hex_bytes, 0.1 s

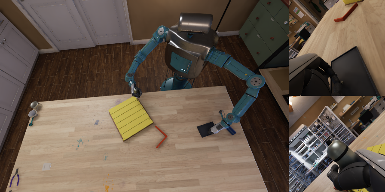R -66 959 494, 89 5 -45, -45 5 -89, 0, tips 35 64 103, 20 38 68, 6 37 67. L 484 1152 238, -4 100 -3, 81 5 58, 0, tips 18 -40 106, 19 -52 108, 7 -45 63. Base. Camera 1157, -5 89 45, 100 6 0

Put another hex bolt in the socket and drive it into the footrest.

800800800800800800FFF8008008008008008008008008008427E1805801800825FFF800800800800800800800800800800800800
